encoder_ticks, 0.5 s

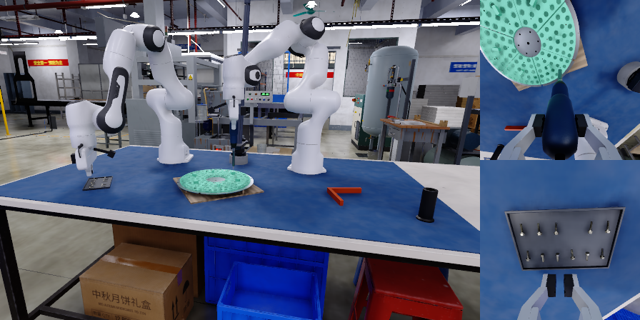R joints -1 21 -15 141 22 22 23, 496 -510 51, -2 5 -100, 86 51 1, 9. L joints 7 -30 51 154 30 50 -40, 274 39 236, 0 1 -100, -96 -27 0, 36. Camera 1406 326 380, -95 -21 -24, -22 97 1
2038,2289,1874,3656,2297,2295,2313,9,2132,1707,2627,3799,2388,2620,1592,36

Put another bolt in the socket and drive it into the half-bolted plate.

2051,2306,1869,3667,2294,2240,2322,10,2133,1706,2626,3799,2388,2622,1592,27
